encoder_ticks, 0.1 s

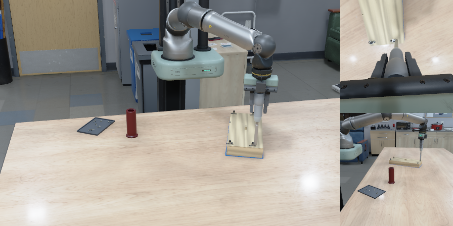R joints 10 71 58 53 -54 79 -125, 716 145 185, -1 0 -100, 35 93 0, 35. Torso joints 563. Base. Camera 2040 -420 771, -90 17 -39, 19 98 0
2157,2853,2705,2652,1432,2943,623,35,563,0,0,2048

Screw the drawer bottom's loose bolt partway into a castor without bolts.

2158,2854,2706,2651,1433,2943,622,25,563,0,0,2048
